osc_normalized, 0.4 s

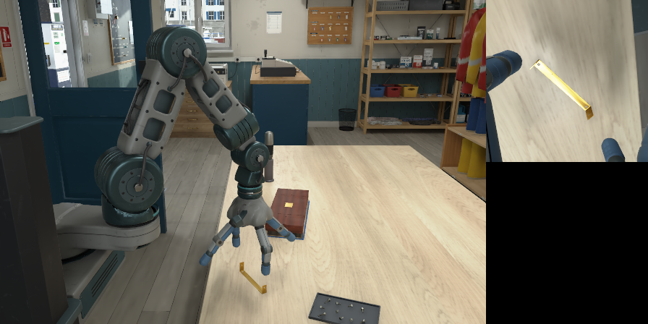R 214 -397 843, 0 0 -100, 84 54 0, 130, tips 0 -75 158, 124 0 138, 0 74 158, -124 0 138. Base. Camera -715 -453 1374, 95 7 -30, 7 -100 -1

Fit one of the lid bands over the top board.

[0.037, -0.037, -0.206, 0.002, 0.000, 0.014, -0.63, 0.000, 0.000, 0.000, 0.000, 0.000, 0.000, 0.000, 0.000, 0.000, 0.000, 0.000, 0.000, 0.000, 0.000, 0.000]
